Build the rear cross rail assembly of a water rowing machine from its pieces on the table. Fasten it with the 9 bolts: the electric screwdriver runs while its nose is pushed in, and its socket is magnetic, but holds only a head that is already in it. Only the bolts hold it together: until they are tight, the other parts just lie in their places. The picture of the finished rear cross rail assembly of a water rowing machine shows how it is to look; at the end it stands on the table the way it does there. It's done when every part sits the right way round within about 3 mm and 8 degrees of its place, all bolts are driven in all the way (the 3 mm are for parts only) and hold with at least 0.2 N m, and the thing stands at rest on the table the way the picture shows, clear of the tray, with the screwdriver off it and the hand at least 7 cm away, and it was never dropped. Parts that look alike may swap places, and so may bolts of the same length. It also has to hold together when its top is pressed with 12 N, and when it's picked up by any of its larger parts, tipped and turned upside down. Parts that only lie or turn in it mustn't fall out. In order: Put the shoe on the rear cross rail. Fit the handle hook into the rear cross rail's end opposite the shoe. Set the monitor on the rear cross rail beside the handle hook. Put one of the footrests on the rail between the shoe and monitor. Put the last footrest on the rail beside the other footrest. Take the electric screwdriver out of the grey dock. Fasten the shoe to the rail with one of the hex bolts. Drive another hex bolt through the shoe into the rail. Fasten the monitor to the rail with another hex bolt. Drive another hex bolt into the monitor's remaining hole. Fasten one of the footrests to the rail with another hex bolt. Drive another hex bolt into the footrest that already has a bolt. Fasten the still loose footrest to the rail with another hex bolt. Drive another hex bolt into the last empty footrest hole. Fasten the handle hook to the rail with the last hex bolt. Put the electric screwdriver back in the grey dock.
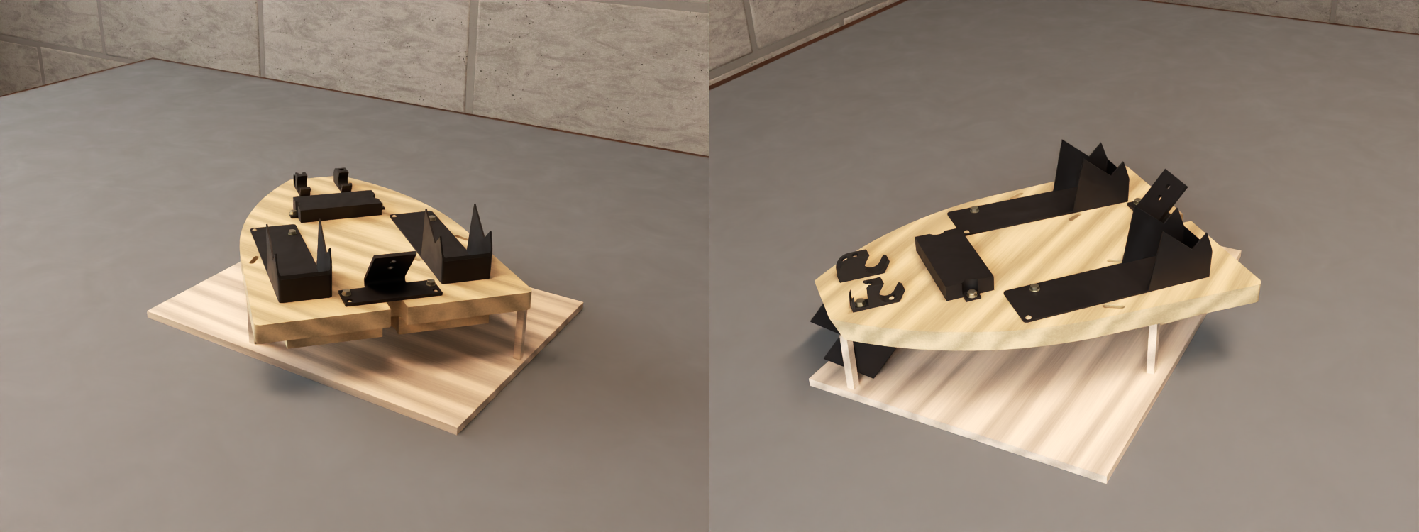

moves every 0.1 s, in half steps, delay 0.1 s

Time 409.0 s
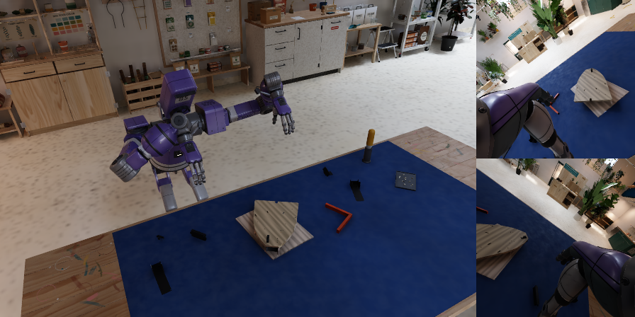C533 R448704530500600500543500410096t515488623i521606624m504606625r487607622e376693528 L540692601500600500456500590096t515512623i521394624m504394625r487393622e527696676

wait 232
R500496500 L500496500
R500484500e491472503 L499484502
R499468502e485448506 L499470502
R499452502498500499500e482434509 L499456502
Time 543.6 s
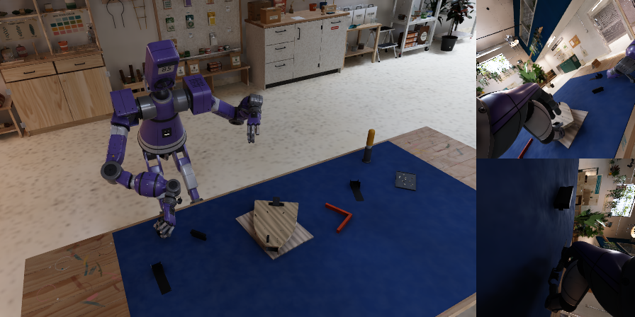C533 R398775514434557452559500419017t517524607i517568608m506545565r490542557e343725565 L506714611497591458506542590024t515473624i524434625m507434625r490460566e487726705

Rt501502498
hold
hold
hold
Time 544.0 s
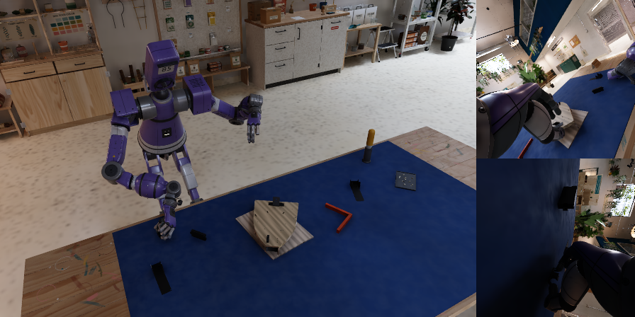C533 R398777514434558452559500419017t518524607i517568608m506545565r490542557e344725566 L506714611497591458506542590024t515473624i524434625m507434625r490460566e487726705

Rt499502499
R499500502
R499502502
R499504502
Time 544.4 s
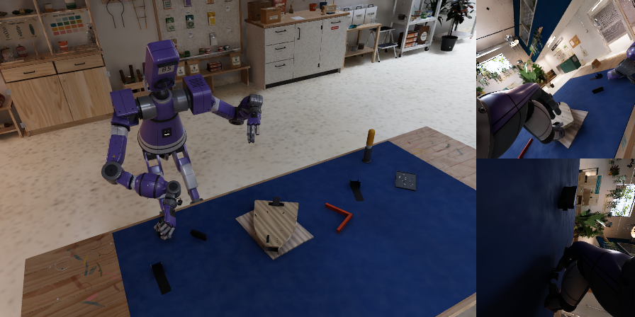C533 R397777514434558452559500419017t518524607i517568608m506545565r490542557e344725566 L506714611497591458506542590024t515473624i524434625m507434625r490460566e487726705

R500504500
R500506500
R500506500
R500506500
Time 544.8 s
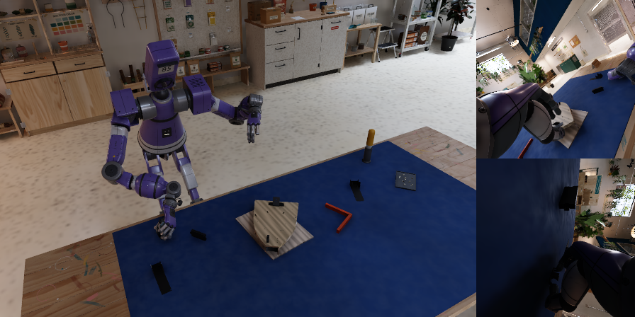C533 R398777514434557452559500419017t517524607i517568608m506545565r490542557e344726566 L506714611497591458506542590024t515473624i524434625m507434625r490460566e487726705

hold
R500504500
R500502500
hold
Rt501502499
R500500500
hold
Rt501502499
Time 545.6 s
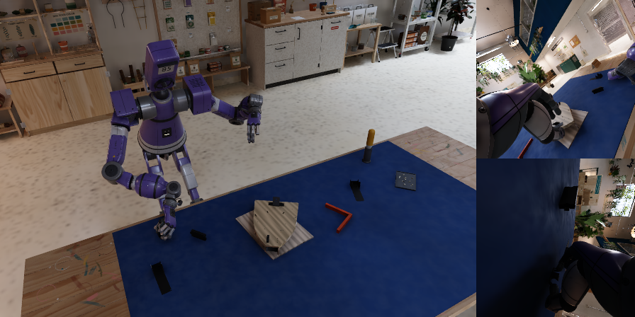C533 R398777514434558452559500419017t517524607i517568608m506545565r490542557e344726566 L506714611497591458506542590024t515473624i524434625m507434625r490460566e486726705

hold
hold
hold
Re497566562
Rt500501499i500498499
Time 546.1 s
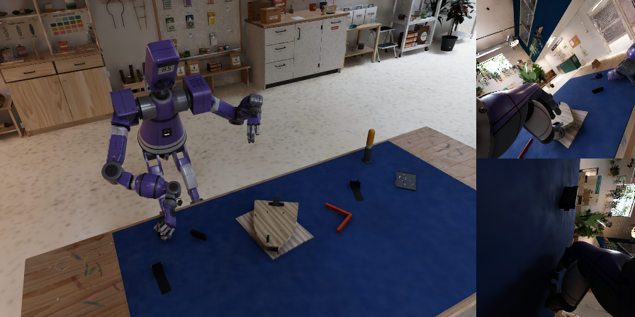C533 R398777514434558452559500419017t517524607i517568608m506545565r490542557e344726566 L506714611497591458506542590024t515473624i524434625m507434625r490460566e487726705

Rt499500500i500500501
R496500499497500501500t500499500i500501500
Rt500498500i500502500
Rt500497500i500503500
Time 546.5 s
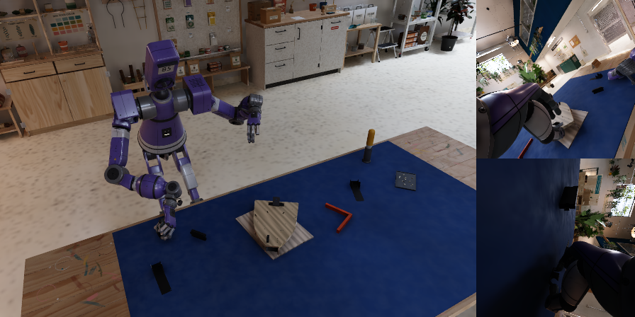C533 R397777514434557452559500419018t517524607i517569608m506545565r490542557e343734574 L506714611497591458506542590024t515473624i524434625m507434625r490460566e486726705

Rt500496500i500503500
Rt498494501i499507500m500499504r500499504
Rt499495500m500499507r500499505
Rm500499507r500498506
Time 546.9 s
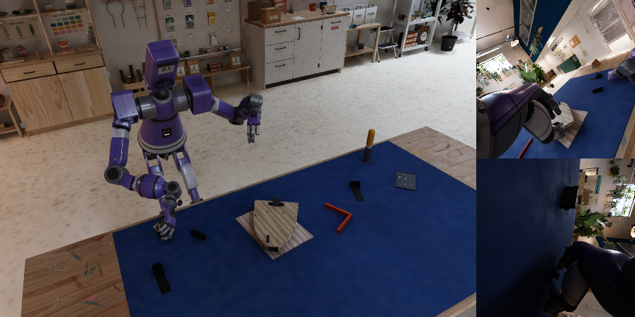C533 R397777514434557452559500419026t516518607i517575608m506544567r490542559e343734574 L506714611497591458506542590024t515473624i524434625m507434625r490460566e486726705

Rm500500505r500499505
Rm500500503
Rr500500502
Rm500500501
hold
